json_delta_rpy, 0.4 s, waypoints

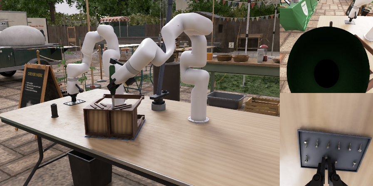R 198 -682 28, 0 -4 -100, 100 3 0, 6. L 545 91 283, 4 -77 -63, -100 -4 0, 29. Camera 1466 958 544, -77 -59 -23, -60 80 -3

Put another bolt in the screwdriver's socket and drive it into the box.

{"right": {"position": {"x": 0.1, "y": 3.5, "z": -2.6}, "rotation": {"roll": 0.7, "pitch": 0.3, "yaw": -0.3}, "grip": 0.01}, "left": {"position": {"x": -0.6, "y": 0.4, "z": -6.5}, "rotation": {"roll": 0.1, "pitch": 0.1, "yaw": 0.0}, "grip": 0.00}}
